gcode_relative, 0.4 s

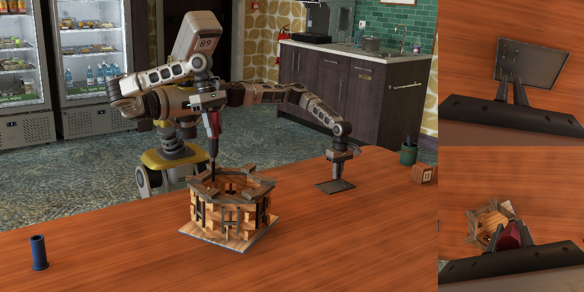R 538 -164 385, 29 8 -95, 28 -96 0, 30. L 394 529 36, 0 0 -100, -6 -100 0, 12. Base. Camera 1688 -857 827, -80 49 -34, 52 85 1

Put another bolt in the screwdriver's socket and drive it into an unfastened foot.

T1 G91 G1 X0.0 Y0.2 Z-10.5 A0.0 B0.0 C0.0 S0.0
T2 G91 G1 X-0.5 Y0.6 Z-14.1
